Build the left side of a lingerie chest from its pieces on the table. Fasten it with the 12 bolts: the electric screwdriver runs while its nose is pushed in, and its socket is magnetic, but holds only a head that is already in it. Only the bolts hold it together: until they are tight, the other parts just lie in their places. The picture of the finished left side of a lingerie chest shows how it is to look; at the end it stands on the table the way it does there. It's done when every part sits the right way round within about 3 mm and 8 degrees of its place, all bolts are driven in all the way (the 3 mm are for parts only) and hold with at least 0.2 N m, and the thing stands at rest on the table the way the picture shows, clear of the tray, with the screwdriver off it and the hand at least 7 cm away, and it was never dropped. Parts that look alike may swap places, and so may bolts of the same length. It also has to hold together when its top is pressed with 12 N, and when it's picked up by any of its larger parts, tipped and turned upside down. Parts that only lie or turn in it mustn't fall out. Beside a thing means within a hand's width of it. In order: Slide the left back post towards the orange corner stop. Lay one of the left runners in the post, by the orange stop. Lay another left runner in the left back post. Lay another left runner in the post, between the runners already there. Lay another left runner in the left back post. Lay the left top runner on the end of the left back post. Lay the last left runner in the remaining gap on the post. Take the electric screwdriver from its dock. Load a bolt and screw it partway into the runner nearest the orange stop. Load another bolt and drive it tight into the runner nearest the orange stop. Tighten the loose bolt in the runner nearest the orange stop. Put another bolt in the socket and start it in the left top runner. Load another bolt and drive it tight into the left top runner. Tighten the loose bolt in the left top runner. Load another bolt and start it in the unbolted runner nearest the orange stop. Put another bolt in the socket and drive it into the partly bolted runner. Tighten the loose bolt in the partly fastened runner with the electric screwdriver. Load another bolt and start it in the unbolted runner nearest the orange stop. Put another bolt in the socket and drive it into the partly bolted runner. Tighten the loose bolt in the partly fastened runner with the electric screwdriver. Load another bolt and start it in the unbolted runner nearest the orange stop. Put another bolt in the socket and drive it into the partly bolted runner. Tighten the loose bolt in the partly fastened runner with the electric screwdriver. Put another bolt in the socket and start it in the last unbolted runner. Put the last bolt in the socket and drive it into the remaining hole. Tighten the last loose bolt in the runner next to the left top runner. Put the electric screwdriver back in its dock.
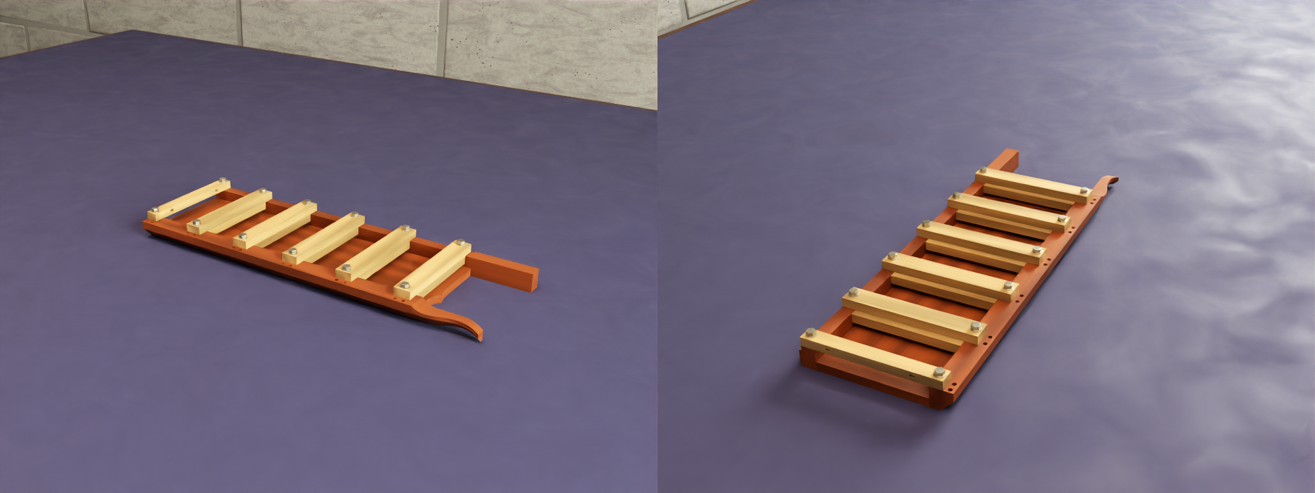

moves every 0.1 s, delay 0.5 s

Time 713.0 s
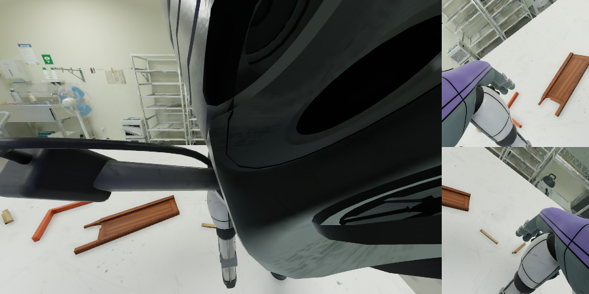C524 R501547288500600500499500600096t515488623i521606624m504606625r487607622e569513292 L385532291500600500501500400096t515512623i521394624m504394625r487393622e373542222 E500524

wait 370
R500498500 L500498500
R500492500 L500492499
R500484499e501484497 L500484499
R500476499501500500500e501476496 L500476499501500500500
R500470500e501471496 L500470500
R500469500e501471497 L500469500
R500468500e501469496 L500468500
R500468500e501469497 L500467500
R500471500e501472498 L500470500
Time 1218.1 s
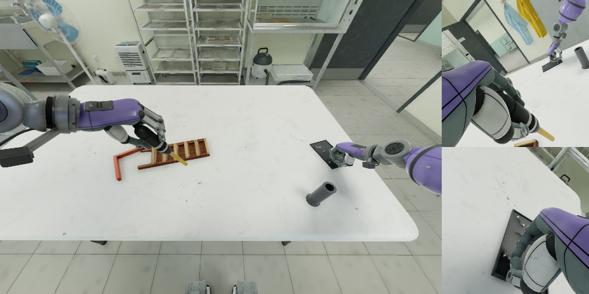C550 R623634342499600504481496598000t517538606i519551608m507543570r490541562e618549255 L460566312532593518419537455022t515475625i524438625m505439626r490457556e375537239 E500550

R464479497497496511500e504488497
R457482495497496512500
R451485495497496512500
R451488495497496511500
R450489495498497511500
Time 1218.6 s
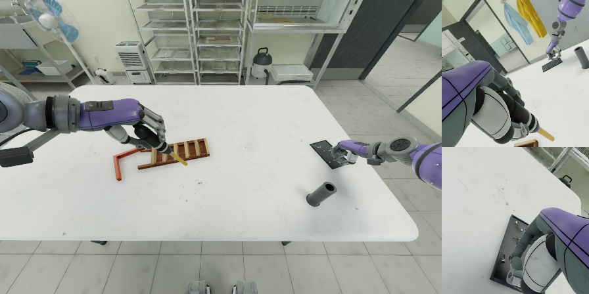C550 R620628342494600501478497598000t517538606i519551608m507543570r490541562e620545254 L460566312532593518419537455022t515475625i524438625m505439626r490457556e375537238 E500550

R451490495498497511500 Lt503478493
R450492494498497511500t501501500
R450494494499496511500e498501505
R450496493499497511500
R450497493499497511500 Lt502478494
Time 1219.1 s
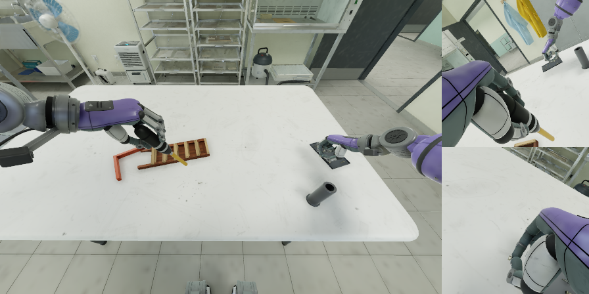C550 R596620339474597495472497596000t517538606i519551608m507543570r490541562e621542252 L460566312532593518419537455022t515475625i524438625m505439626r490457556e375537239 E500550

R450498493499497510500
R448497493499497510500
R450495494500497510500 Li497511496
R449496495500497511500e492509513
R450497494500497511500
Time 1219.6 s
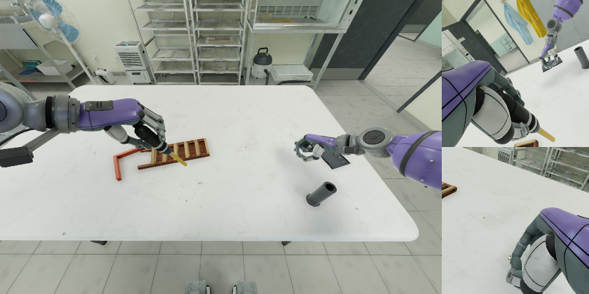C550 R572616336459591492468494595000t518538606i519551608m507543570r490541562e620543254 L460566312532593518419537455022t516475624i524438625m505439626r490457556e375537239 E500550

R450499493500497511500
R448499491500497511500
R448498491500497511500
R447496492500497511500 Li499511496
R446496493501497511500
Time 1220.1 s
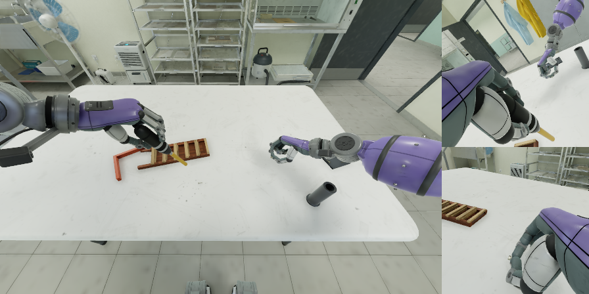C550 R545614333444582488465489593000t518538606i519551608m507543570r490541562e617547259 L460566312532593518419537455022t515475625i523438625m505439626r490457556e375537239 E500550

R447496493501498512500 Lt501478494
R447497491501497512500
R449497491501497512500e473533505
R450496490502496513500
R454497489502497513500
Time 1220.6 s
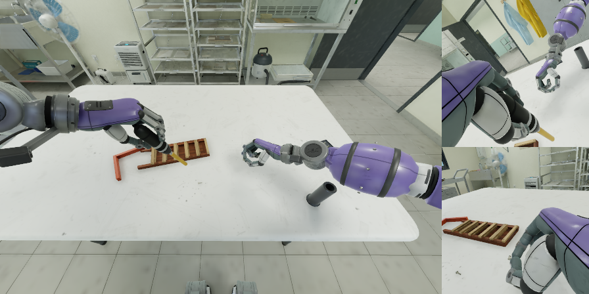C550 R515612328429568484462482591000t518538606i519551608m507543570r490541562e608559267 L460566312532593518419537455022t515475625i523438625m505439626r490457556e375537238 E500550

R459499488501497512500t500501499
R464498490501497511500
R471498493502497510500
R477497495502498507500
R482498496e487506501
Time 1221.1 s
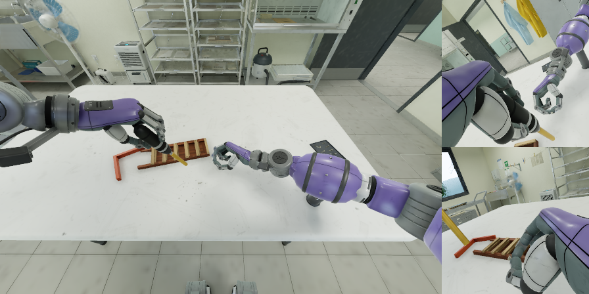C550 R488610324417551480462472588000t518538606i519551608m507543570r490541562e594577268 L460566312532593518419537455022t515476625i524438625m505439626r490457556e375537238 E500550

R489499497500500501500
R495500499
R499500499
hold
hold
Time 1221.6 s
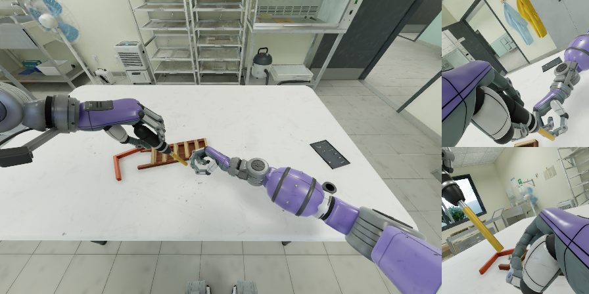C550 R472608319410538477463463585000t518538606i519551608m507543570r490541562e581589265 L460566312532593518419537455022t515476625i524438625m505439626r490457556e375537238 E500550

hold
hold
hold
hold
hold
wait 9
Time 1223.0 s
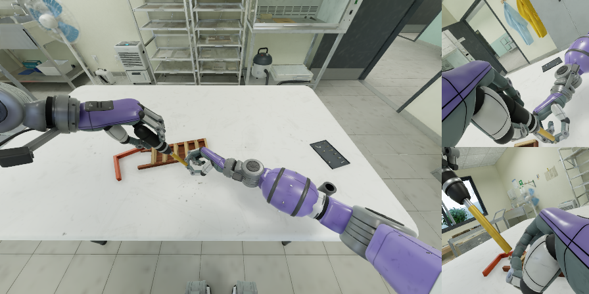C550 R470608319410538477463463585000t518538606i519551608m507543570r490541562e580589265 L460566312532593518419537455022t515476625i524438625m505439626r490457556e375537239 E500550

hold
R501500501499504505500
R504500502498507509500
R504500501498506508500
R503498501
hold
Rt499501500
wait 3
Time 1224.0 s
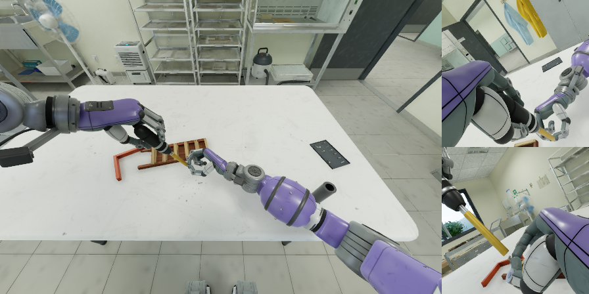C550 R471607320406529483473462588000t518538606i519551608m507543570r490541562e577595258 L460566312532593518419537455022t515476625i524438625m505439626r490457556e375537239 E500550

hold
Lm501510496
Lt502477493
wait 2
Rt501501499
Lt503477493
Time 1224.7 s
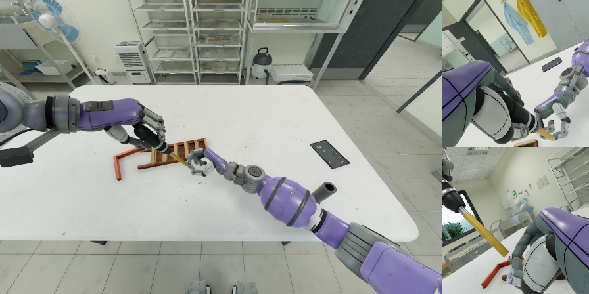C550 R471607320406529483473462588000t517538606i519551608m507543570r490541562e577595257 L460566312532593518419537455022t515476625i524438625m505439626r490457556e375537239 E500550

hold
hold
hold
hold
hold
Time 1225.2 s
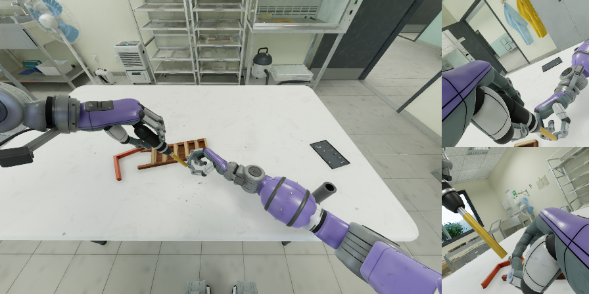C550 R471607320406529483473462588000t517538606i519551608m507543570r490541562e577595257 L460566312532593518419537455022t515475624i524438625m507439626r490457556e375537239 E500550

Lm499511495
R500499500499500500500
R499498500497501501500
R499498500
R499498499
hold
R500498500
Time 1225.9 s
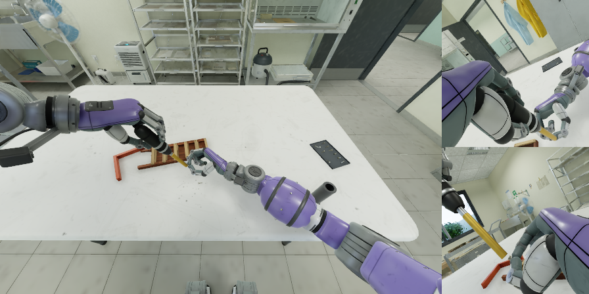C550 R471607320406529483473462588000t518538606i519551608m507543570r490541562e577595258 L460566312532593518419537455022t515475624i524438625m507439626r490457556e375537239 E500550

hold
hold
R500500500
hold
hold
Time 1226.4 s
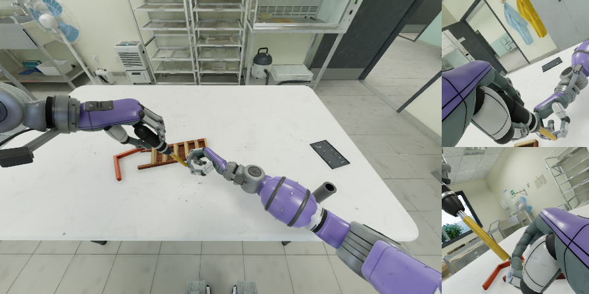C550 R471606320405527483474464590000t518538606i519551608m507543570r490541562e578595258 L460566312532593518419537455022t515475624i524438625m507439626r490457556e375537239 E500550

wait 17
R501502501
R501504500
R500505499
R500505497501500500500
R500505496502500499500 Li498510497
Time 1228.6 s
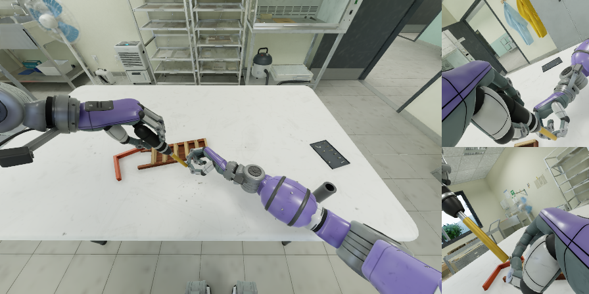C550 R471606320405527483474464590000t518538606i519551608m507543570r490541562e578595258 L460566312532593518419537455022t515475624i524438625m507439626r490457556e375537239 E500550

R500504496502499499500
hold
Lt502478494
R499501500
hold
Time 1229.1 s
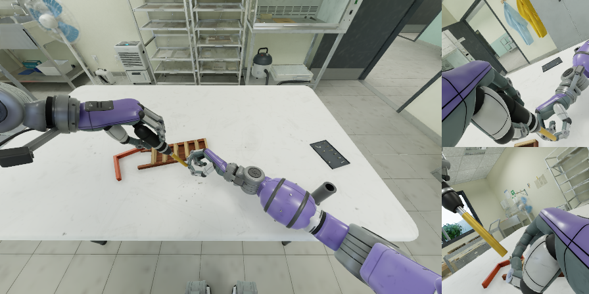C550 R471608319405528483474463589000t518538606i519551608m507543570r490541562e577596256 L460566312532593518419537455022t515475624i524438625m507439626r490457556e375537239 E500550

R500500500
hold
hold
hold
hold
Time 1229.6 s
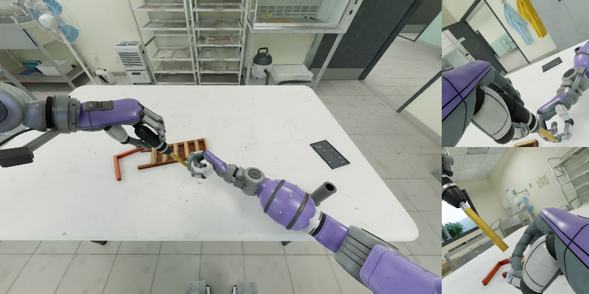C550 R471609318406529483472463589000t518538606i519551608m507543570r490541562e577596256 L460566312532593518419537455022t516475624i524437625m507439626r490457556e375537239 E500550

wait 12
Lt501478494
hold
hold
hold
hold
hold
hold
hold
Lm499512495
hold
hold
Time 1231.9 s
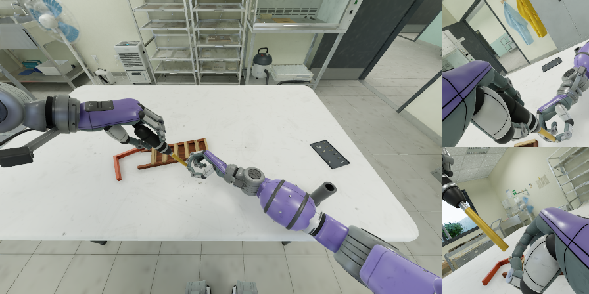C550 R471609319406529483473463589000t518538606i519551608m507543570r490541562e577596256 L460566312532593518419537455022t516475625i524437625m507439626r490457556e375537239 E500550

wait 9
R500499500501500502500
R500498501503498506500
R500496502503497508500
R500495502502498505500
R500496501
R500498500 Lt500478494
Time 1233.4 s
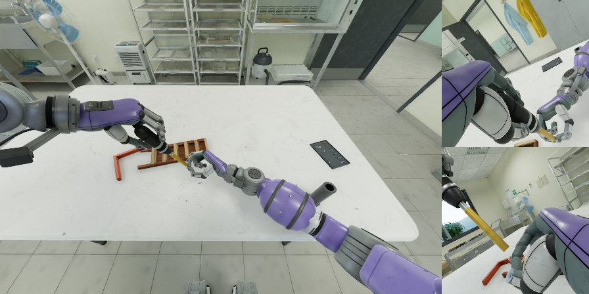C550 R471609319406529483473463589000t518538606i519551608m507543570r490541562e577596256 L460566312532593518419537455022t516476625i524438625m506439626r490457556e375537239 E500550

R500499500
R500499500
Li499509497
Lt502477494
hold
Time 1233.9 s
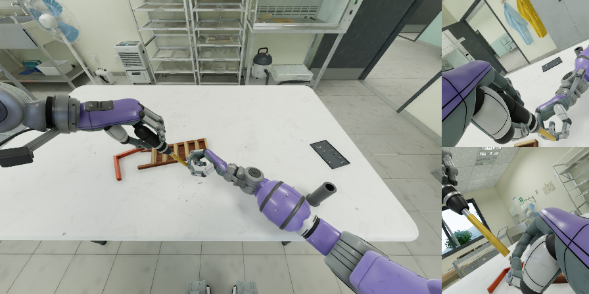C550 R471607319404522481473457586000t518538606i519551608m507543570r490541562e572599254 L460566312532593518419537455022t516476625i524438625m506439626r490457556e375537238 E500550

hold
hold
hold
hold
hold
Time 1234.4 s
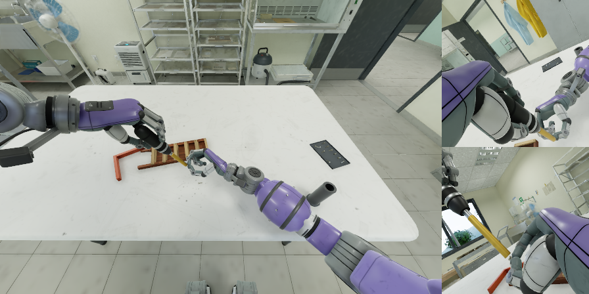C550 R471606319404522481473457586000t518538606i519551608m507543570r490541562e572599254 L460566312532593518419537455022t515476625i524438625m506439626r490457556e375537239 E500550

Li498509497
hold
hold
Lt503477493
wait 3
R500500500501501501500
R499500500501501502500 Lm499512494
hold
R499498500
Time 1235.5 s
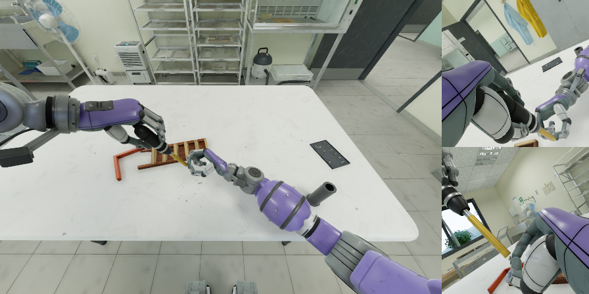C550 R471606319404522481473457586000t518538606i519551608m507543570r490541562e572599254 L460566312532593518419537455022t515475625i524438625m506439626r490457556e375537239 E500550

Lm500511495
hold
R500499501 Lt501478494
R500498501
hold
